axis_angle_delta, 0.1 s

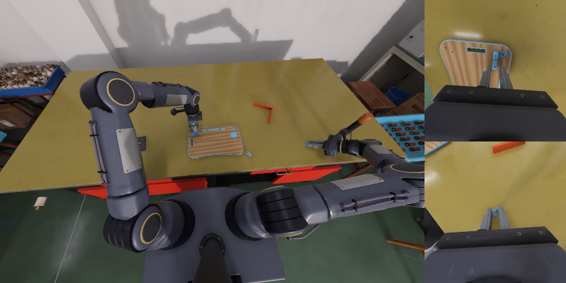R 387 -596 26, 53 55 -64, 72 -69 0, 14. L 518 46 77, 0 0 -100, 100 0 0, 19. Base. Camera 40 -8 719, 51 -4 -86, -9 -100 0

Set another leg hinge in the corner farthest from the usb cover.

right position: -0.3 -0.5 1.3; rotation: -0.55 0.84 0.00 0.7; gripper: 5.0
left position: 0.0 0.0 0.0
